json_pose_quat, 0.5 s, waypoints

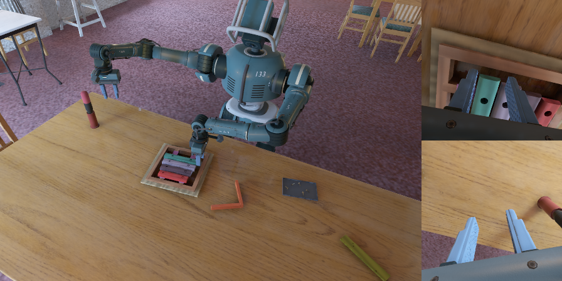R 400 -539 1021, -1 1 -100, 50 -86 -1, 39. L 400 -84 820, 0 0 -100, 98 19 -1, 39. Base. Camera 1164 308 1718, -67 -30 -67, -43 90 3
{"right": {"position": [0.400, -0.539, 1.021], "rotation": [0.004, -0.965, -0.261, 0.003], "gripper": 0.039}, "left": {"position": [0.400, -0.084, 0.820], "rotation": [0.000, -0.638, -0.770, 0.003], "gripper": 0.039}, "base": [0.000, 0.000, 0.000]}

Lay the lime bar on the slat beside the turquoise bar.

{"left": {"position": [0.399, -0.083, 0.901]}}
